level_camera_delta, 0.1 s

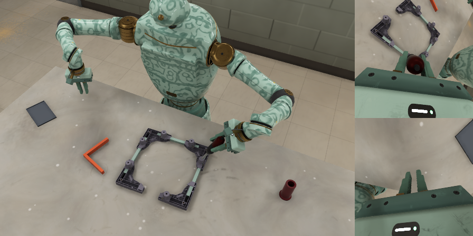R -446 1012 1081, 1 100 0, -100 1 -7, 15. L 136 932 701, -66 73 17, -4 -25 97, 32. Base. Camera 1134, 0 74 67, 100 0 0

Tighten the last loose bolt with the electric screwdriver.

R500500501 L471487535486500485490
